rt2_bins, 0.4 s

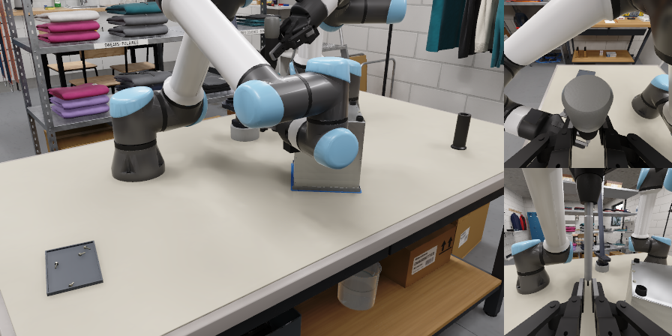R 430 -221 216, -96 26 -6, 26 97 0, 10. L 408 -208 367, 0 -82 -57, -100 0 0, 29. Camera 1220 -866 521, -74 54 -39, 59 81 0

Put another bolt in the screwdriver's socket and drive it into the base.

0 128 128 128 128 128 128 225 128 128 129 128 128 128 199
